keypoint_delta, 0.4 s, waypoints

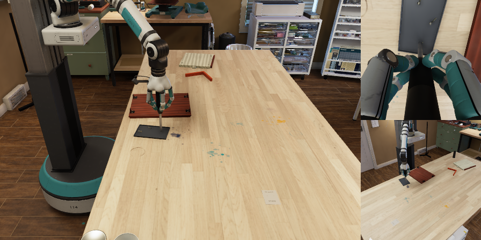R -91 609 1130, -1 100 2, 80 0 61, 26, tips 0 -19 146, 18 -7 145, 14 16 146, -13 19 146, -20 -6 146. Base. Camera 1505, 0 52 86, 100 0 0

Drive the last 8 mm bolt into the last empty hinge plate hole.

R502501506509499525497499479t500525484i466512473m476470472r522470474l536511473 B500500500
